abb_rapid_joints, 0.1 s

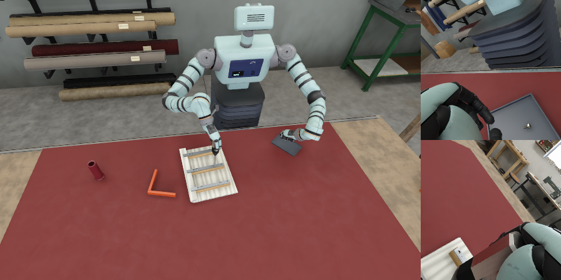R joints 59 53 -17 98 91 -102 49, 605 -245 198, 1 4 -100, 94 34 2, 26, tips 12 19 104, 18 60 105, 4 56 105. L joints 66 38 -41 70 153 -141 -25, 492 173 56, -22 17 -96, 61 79 0, 2, tips 15 -29 91, 15 -51 92, 6 -37 62. Torso joints 177. Base. Camera 1255 -362 981, -66 10 -75, 13 99 1
T_ROB_R: MoveAbsJ [58.7,53.2,-17.0,98.4,91.2,-102.1,48.9], vmax, fine, tool0;
T_ROB_R: g_MoveTo 25.8;
T_ROB_R: Set_thumb [11.9,19.5,104.1];
T_ROB_R: Set_index [17.5,59.6,105.3];
T_ROB_R: Set_middle [3.9,56.1,105.5];
T_ROB_L: MoveAbsJ [65.9,38.5,-41.3,70.0,153.3,-140.6,-24.9], vmax, fine, tool0;
T_ROB_L: g_MoveTo 2.4;
T_ROB_L: Set_thumb [14.6,-28.8,90.6];
T_ROB_L: Set_index [15.0,-50.7,91.7];
T_ROB_L: Set_middle [5.5,-36.8,62.4];
Set_torso [177.1];
Set_base [0.0,0.0,0.0];

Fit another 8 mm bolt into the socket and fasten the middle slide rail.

T_ROB_R: MoveAbsJ [58.6,53.2,-16.9,98.4,91.1,-101.9,48.6], vmax, fine, tool0;
T_ROB_R: g_MoveTo 10.7;
T_ROB_R: Set_thumb [12.2,42.4,96.1];
T_ROB_R: Set_index [16.4,42.5,100.3];
T_ROB_R: Set_middle [4.4,48.8,103.1];
T_ROB_L: MoveAbsJ [65.9,38.5,-41.2,70.1,153.3,-140.6,-24.9], vmax, fine, tool0;
T_ROB_L: Set_thumb [14.6,-28.4,91.1];
T_ROB_L: Set_index [14.9,-50.5,91.7];
T_ROB_L: Set_middle [5.5,-36.9,62.3];
Set_base [0.0,0.1,0.0];
